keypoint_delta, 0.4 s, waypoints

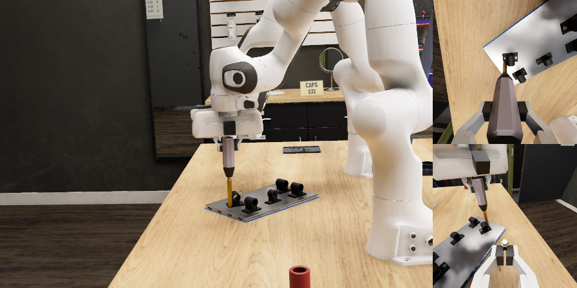R 6 427 2001, -35 19 -92, -93 1 35, 3. L 13 406 1782, -1 100 1, 99 1 12, 33. Camera 600, -1 22 98, 100 5 0

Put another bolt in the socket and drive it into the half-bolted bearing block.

R500500500496500501504500498 L500504500493499498512500500
